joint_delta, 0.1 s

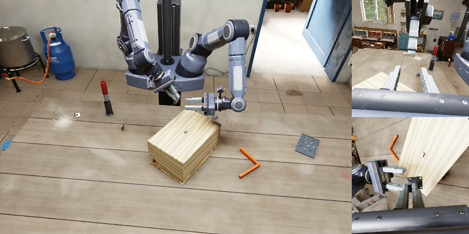R joints -46 41 -28 94 45 50 -5, 460 96 323, 1 60 -80, -2 -80 -60, 7. L joints 14 48 -16 95 63 92 30, 461 153 284, 0 -100 -10, -100 0 0, 42. Torso joints 590. Base. Camera 1379 173 1033, -74 -6 -67, -9 100 1

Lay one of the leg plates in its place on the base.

R474557435433458547610493 L488465479523479486529500 B500500500
